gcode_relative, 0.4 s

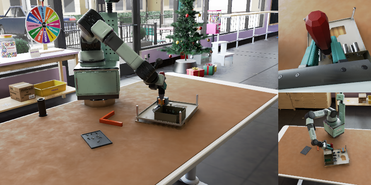R 283 348 175, -73 42 -54, 50 87 -1, 31. Camera 1654 178 572, -95 4 -30, 5 100 -2

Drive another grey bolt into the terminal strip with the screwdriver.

G91 G1 X0.3 Y-0.3 Z-1.2 A0.0 B0.0 C0.0 S0.0
